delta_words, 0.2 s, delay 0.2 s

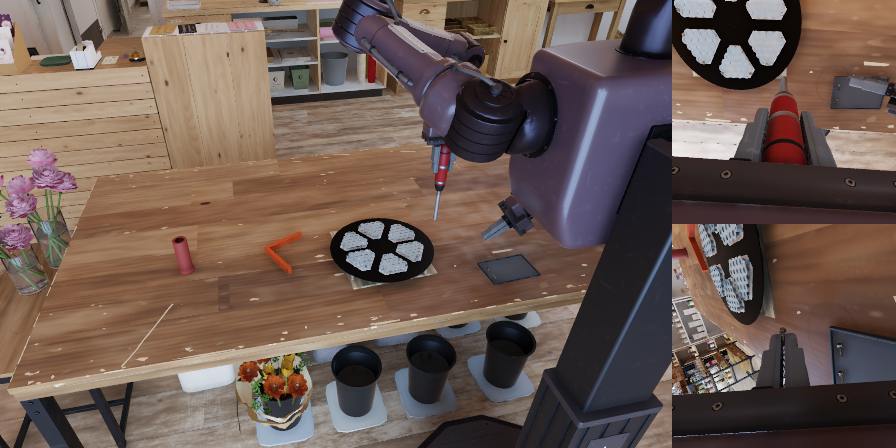R 425 792 1064, -79 60 -15, 59 80 8, 2. L 265 558 1044, 0 100 0, 98 0 19, 29. Base. Camera 1644, -1 58 82, 100 1 0

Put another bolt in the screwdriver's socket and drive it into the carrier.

R left 18 up 11 away 1 tipaway 26 ccw 18 tipleft 16 close 2 L up 1 close 29
